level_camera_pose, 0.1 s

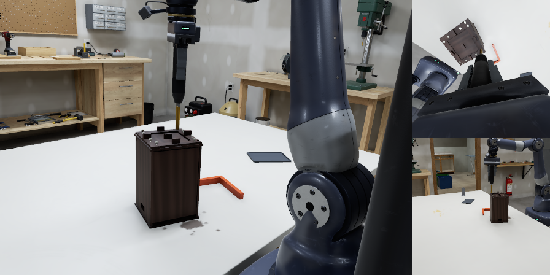R -62 92 841, 0 100 2, -26 -2 96, 33. Base. Camera 436, 2 29 96, 100 -6 0
R485523460500600502474498596033 B500500500

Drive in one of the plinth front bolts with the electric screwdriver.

R485527460500600501474500596000
